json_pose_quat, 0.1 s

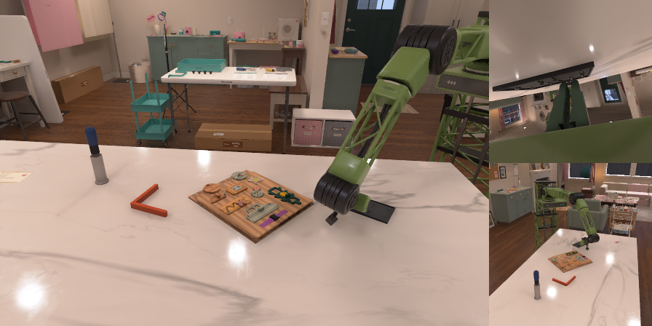R 882 62 21, -79 -27 -55, 33 -94 0, 6. Base. Camera 1653 574 593, -49 -74 -45, -83 55 0
{"arm": {"position": [0.882, 0.062, 0.021], "rotation": [0.078, 0.868, 0.146, -0.469], "gripper": 0.006}, "base": [0.000, 0.000, 0.000]}

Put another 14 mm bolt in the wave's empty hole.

{"arm": {"position": [0.890, 0.055, 0.042], "rotation": [0.063, 0.878, 0.147, -0.450], "gripper": 0.000}}
